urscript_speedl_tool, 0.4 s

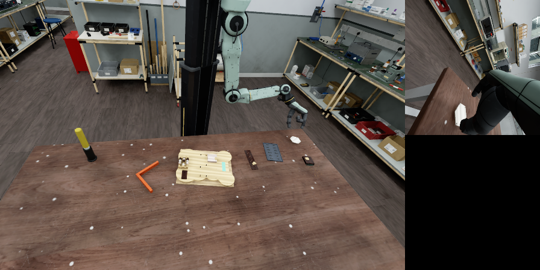R 704 746 954, 1 85 -53, 99 -8 -12, 42, tips 20 13 149, 20 96 150, 8 52 87, -14 49 78. Base. Camera 1592, 6 68 73, 100 -9 0

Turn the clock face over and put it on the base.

speedl(in_tool([-0.110, 0.004, 0.070, -0.20, -0.44, -0.50]), a=5)
rq_move(147)
set_thumb([-0.002, -0.026, 0.000])
set_index([-0.002, 0.032, 0.000])
set_middle([0.000, 0.003, 0.011])
set_ring([0.000, 0.001, 0.011])
set_base([0.000, 0.000, 0.000])
